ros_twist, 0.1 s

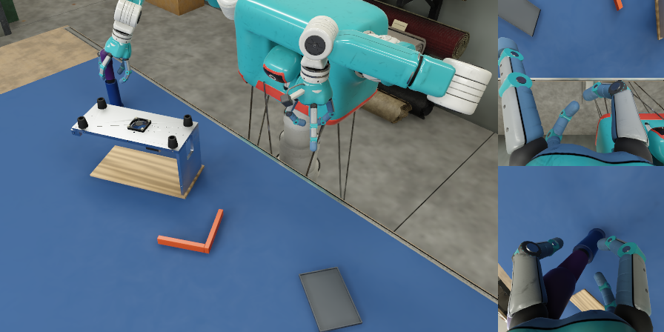R 432 -462 126, 35 -19 -92, -27 92 -29, 69, tips 0 -42 123, 40 0 123, 0 40 123, -42 0 123. L 355 291 279, 0 0 -100, 71 -71 0, 13, tips 0 13 112, 96 0 109, 0 -13 111, -96 0 109. Base. Camera 1054 800 910, -53 -53 -66, -71 70 1

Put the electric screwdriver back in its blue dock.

right_twist: {linear: {x: 0.004, y: 0.000, z: 0.010}, angular: {x: 0.00, y: 0.00, z: 0.00}}
right_gripper: {position: 0.070}
right_thumb: {thumb_x: 0.000, thumb_y: 0.000, thumb_z: 0.000}
right_index: {index_x: 0.000, index_y: 0.000, index_z: 0.000}
right_middle: {middle_x: 0.000, middle_y: 0.000, middle_z: 0.000}
right_ring: {ring_x: 0.000, ring_y: 0.000, ring_z: 0.000}
left_twist: {linear: {x: 0.000, y: 0.000, z: 0.000}, angular: {x: 0.00, y: 0.00, z: 0.00}}
left_gripper: {position: 0.013}
left_thumb: {thumb_x: 0.000, thumb_y: 0.000, thumb_z: 0.000}
left_index: {index_x: 0.000, index_y: 0.000, index_z: 0.000}
left_middle: {middle_x: 0.000, middle_y: 0.000, middle_z: 0.000}
left_ring: {ring_x: 0.000, ring_y: 0.000, ring_z: 0.000}
cmd_vel: {linear: {x: 0.000, y: 0.000}, angular: {z: 0.00}}
